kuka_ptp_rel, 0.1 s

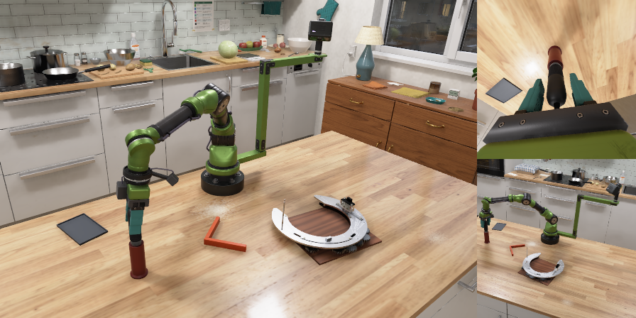R joints 39 45 -35 63 -4 84 11, 277 -482 166, -4 -15 -99, 97 -26 0, 52. Camera 1101 -796 747, -71 56 -42, 61 79 3

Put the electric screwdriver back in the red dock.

PTP_REL {A1 0.09, A2 -0.57, A3 -0.19, A4 -1.01, A5 -0.98, A6 1.89, A7 -0.63}
